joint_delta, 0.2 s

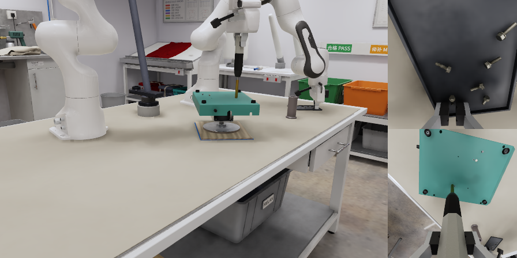R joints -32 2 79 119 -2 59 -9, 443 37 326, 1 2 -100, -83 56 0, 28. L joints -10 36 -18 125 31 20 -24, 525 652 18, 5 3 -100, -50 87 0, 8. Camera 1067 -962 345, -61 74 -28, 77 64 2

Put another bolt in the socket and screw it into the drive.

R494452492489556521460472 L499501501499501499500510
